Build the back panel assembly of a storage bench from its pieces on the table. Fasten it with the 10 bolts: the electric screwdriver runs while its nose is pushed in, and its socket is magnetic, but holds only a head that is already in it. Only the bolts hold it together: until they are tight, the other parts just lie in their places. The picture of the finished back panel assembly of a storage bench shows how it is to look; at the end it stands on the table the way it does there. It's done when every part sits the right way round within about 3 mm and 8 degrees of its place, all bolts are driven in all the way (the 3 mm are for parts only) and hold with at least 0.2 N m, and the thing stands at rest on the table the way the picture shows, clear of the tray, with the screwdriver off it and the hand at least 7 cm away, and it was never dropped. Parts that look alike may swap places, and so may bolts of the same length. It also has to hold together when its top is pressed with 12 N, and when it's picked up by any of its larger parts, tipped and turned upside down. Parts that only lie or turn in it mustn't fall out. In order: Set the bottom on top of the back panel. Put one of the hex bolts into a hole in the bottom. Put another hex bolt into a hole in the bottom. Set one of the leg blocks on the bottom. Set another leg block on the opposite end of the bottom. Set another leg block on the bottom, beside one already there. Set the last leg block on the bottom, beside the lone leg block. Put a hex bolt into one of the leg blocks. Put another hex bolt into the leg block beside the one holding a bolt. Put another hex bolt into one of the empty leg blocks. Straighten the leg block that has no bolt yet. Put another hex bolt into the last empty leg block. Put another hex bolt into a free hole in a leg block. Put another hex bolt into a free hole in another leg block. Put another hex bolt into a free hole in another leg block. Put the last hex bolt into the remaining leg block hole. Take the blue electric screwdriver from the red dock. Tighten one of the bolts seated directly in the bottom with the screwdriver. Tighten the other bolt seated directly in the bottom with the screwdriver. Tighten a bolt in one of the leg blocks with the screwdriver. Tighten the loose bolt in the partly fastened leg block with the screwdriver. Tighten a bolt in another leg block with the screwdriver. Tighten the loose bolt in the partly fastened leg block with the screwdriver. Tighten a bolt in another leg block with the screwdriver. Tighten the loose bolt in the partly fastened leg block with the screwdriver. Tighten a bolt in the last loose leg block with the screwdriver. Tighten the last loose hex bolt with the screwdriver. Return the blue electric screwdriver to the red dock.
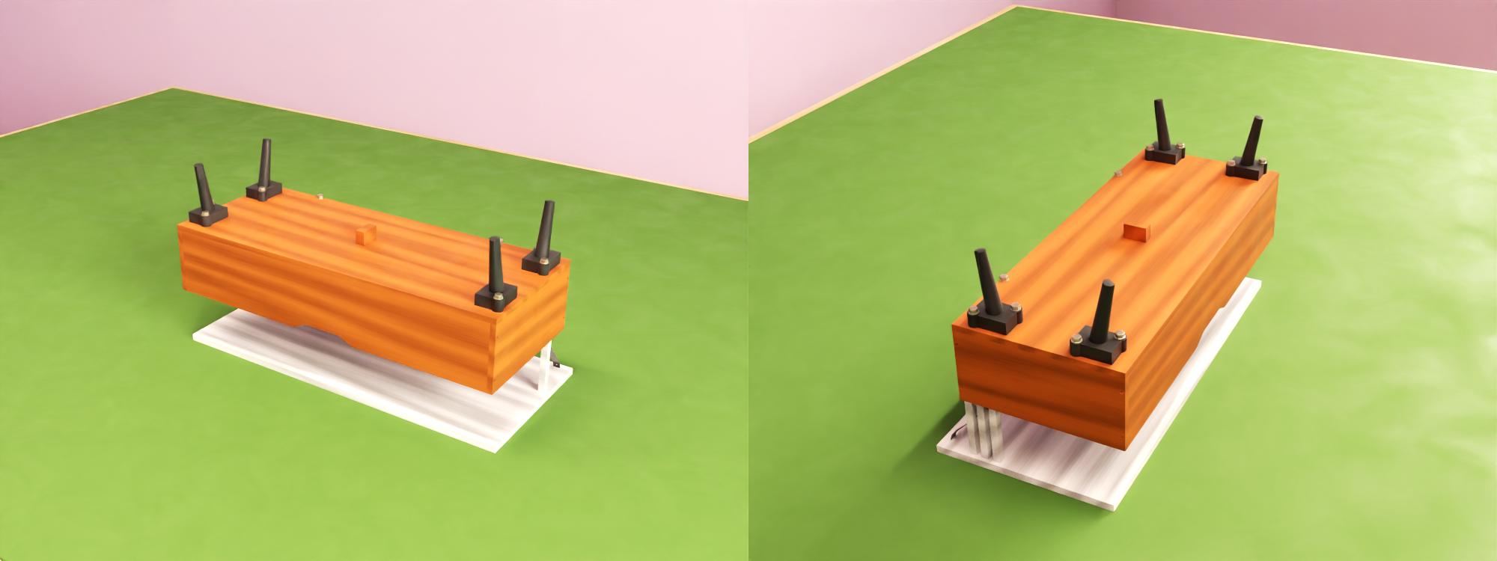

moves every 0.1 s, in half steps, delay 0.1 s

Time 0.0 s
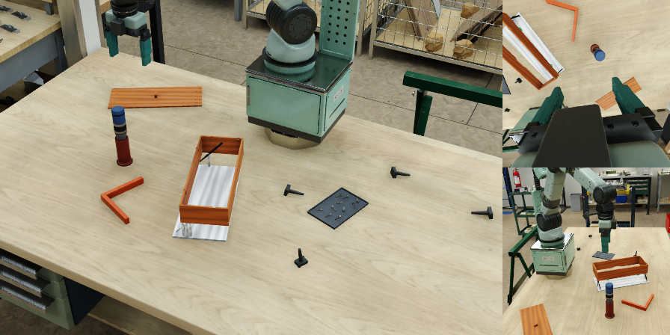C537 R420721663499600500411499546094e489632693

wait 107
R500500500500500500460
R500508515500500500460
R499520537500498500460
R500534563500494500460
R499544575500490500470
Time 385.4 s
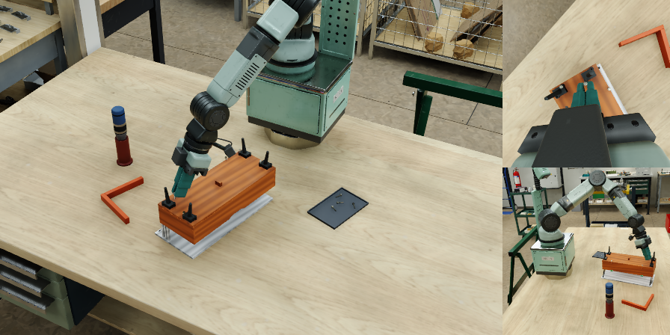C537 R455772583464591480452500588006e526665632

hold
R500500500
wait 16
R500502500
R497506497
R495510496
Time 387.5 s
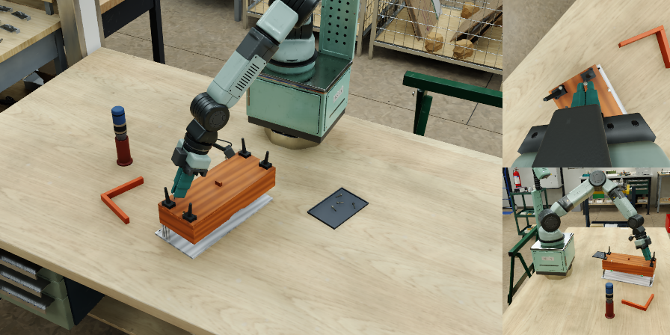C537 R455772583464591480452500588006e526665632

R497508497
R499504498
R500504500
R500504500
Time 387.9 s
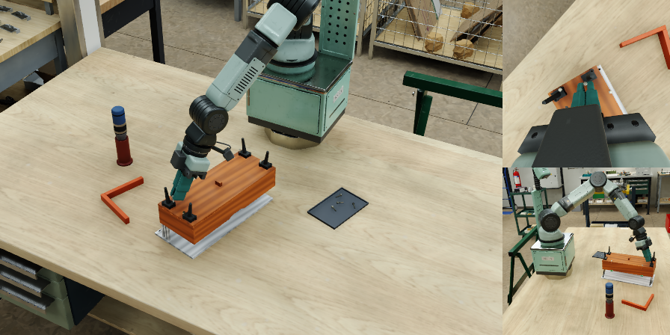C537 R455774582464591480452500587006e525666631

hold
R500502500
R500504500
hold
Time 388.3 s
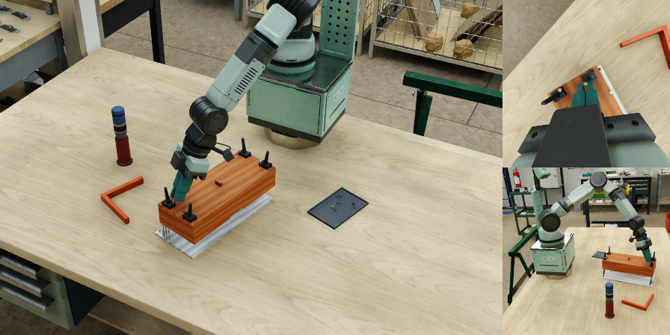C537 R455774582464591480452500587006e525667631

hold
hold
hold
hold
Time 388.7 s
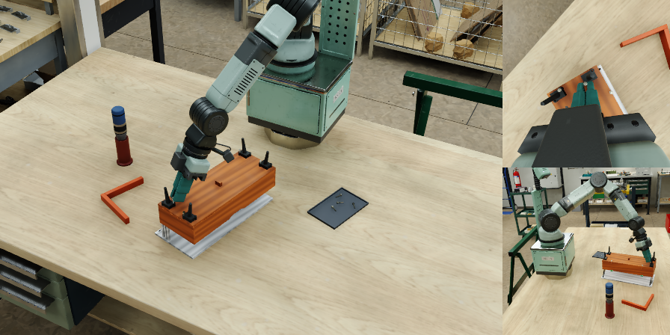C537 R455775582464591480452500588006e525667630

hold
hold
hold
R500502500
R500504500
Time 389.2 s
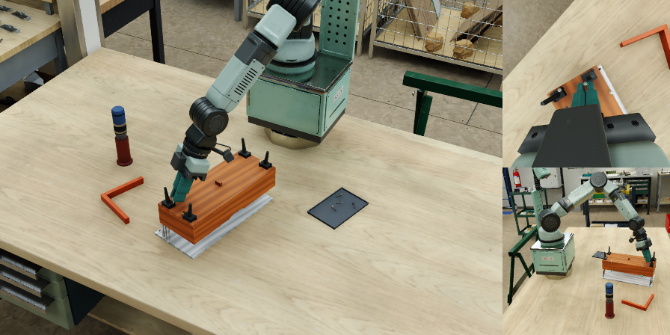C537 R455775582464591480452500588006e525667630

R500506500
R500508500
hold
hold
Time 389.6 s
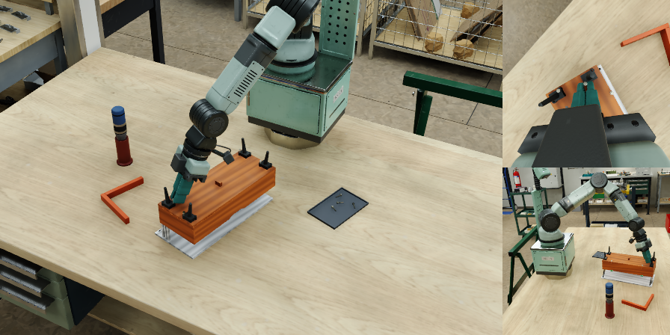C537 R455776583464591480452500588006e524668630

hold
hold
hold
hold
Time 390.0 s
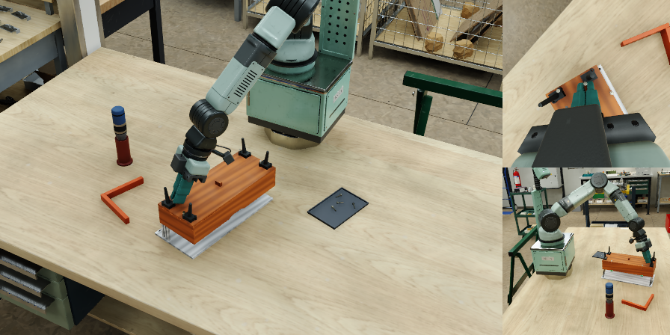C537 R455776582464591480452500588006e524668630

hold
R500500500500500500514
R500500500500500500505
hold
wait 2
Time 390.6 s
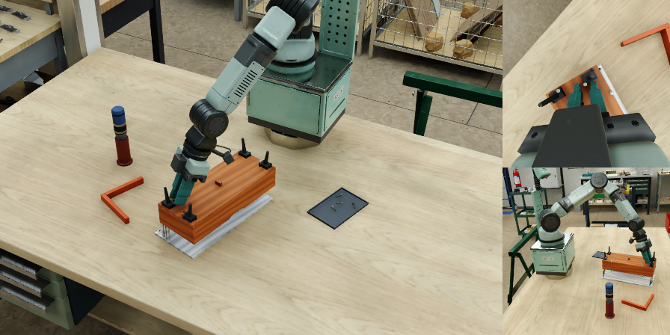C537 R455776582464591480452500588011e524668630

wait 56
R506490502e514498502
R517472507
R538460513501502496517
R566462516505504489500
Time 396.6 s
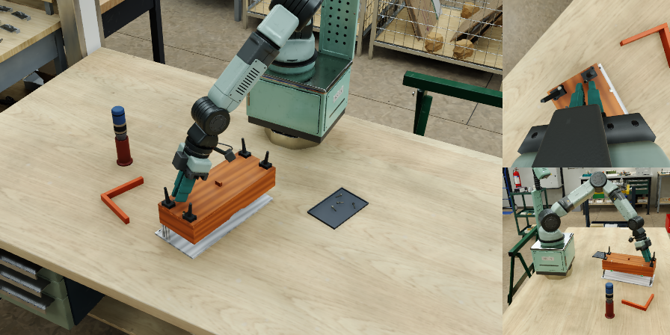C537 R456773583464591480452500587011e527666631

R589476518511504483500
R600494522513506477500
R607508526514508473500
R610516531515508471500
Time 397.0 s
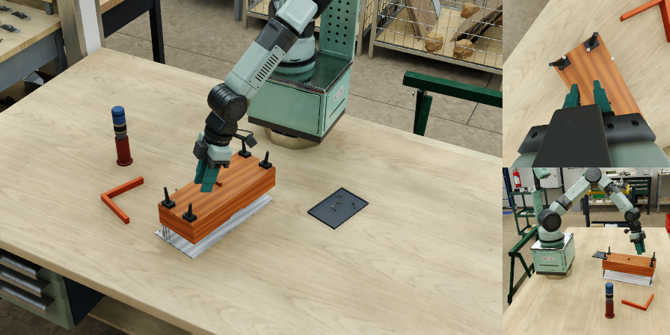C537 R473768587474596487455500589028e537661635

R607520532515508471500
R609524535515508471500
R607526534513506470500e515500505
R602526535513506470500
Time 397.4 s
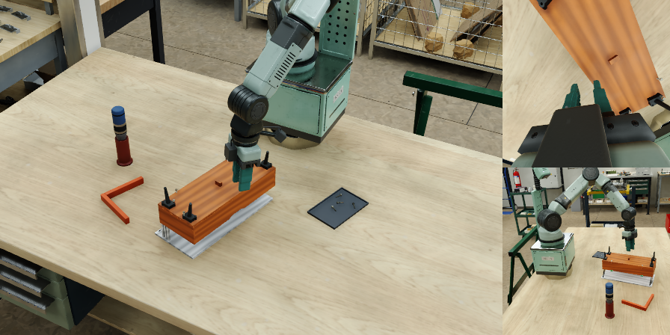C537 R497772594495600498460500592028e542658638

R600528536513508470500
R597532537511508470500
R595534539511508470500
R595534539511506470500
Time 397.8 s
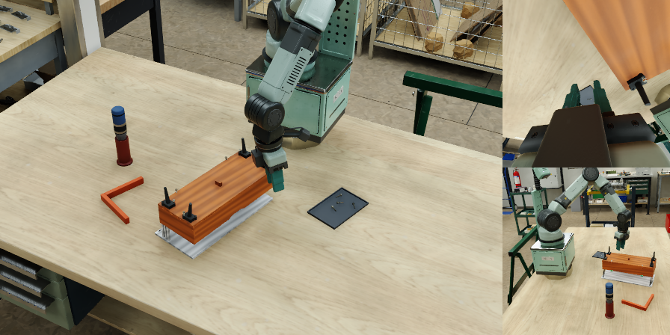C537 R519779601517598506465500594028e544659638

R597536539511506470500e496518486
R596538541509508469500
R592540540509508469500
R587542538509508469500
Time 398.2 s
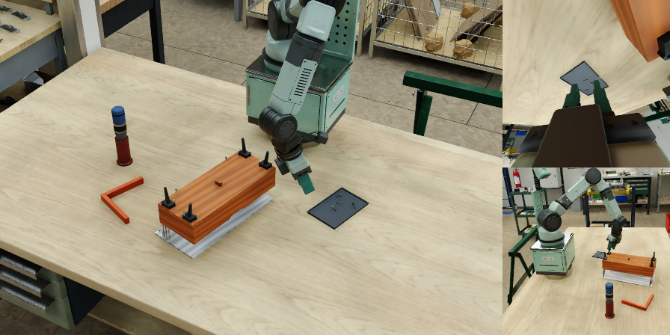C537 R540786610538592512470500595028e542662635

R578540534508506473500e492542472
R567536526507506477500
R554530520504504480500
R535522515502504486500
